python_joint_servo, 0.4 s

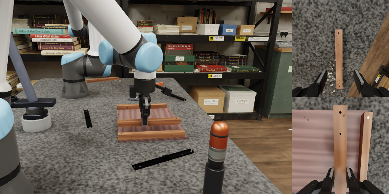R joints 29 13 122 135 90 27, 406 -72 58, 0 -1 -100, 4 -100 1, 25. L joints -93 -10 137 128 90 -71, 181 768 103, 1 0 -100, -37 93 0, 62. Camera 337 -841 379, 9 95 -30, 100 -9 1
right.servo_j([0.512, 0.230, 2.132, 2.361, 1.572, 0.469])
right.gripper.move(0.025)
left.servo_j([-1.618, -0.167, 2.394, 2.228, 1.569, -1.240])
left.gripper.move(0.062)

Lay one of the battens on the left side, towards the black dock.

right.servo_j([0.507, 0.253, 2.143, 2.395, 1.564, 0.464])
right.gripper.move(0.015)
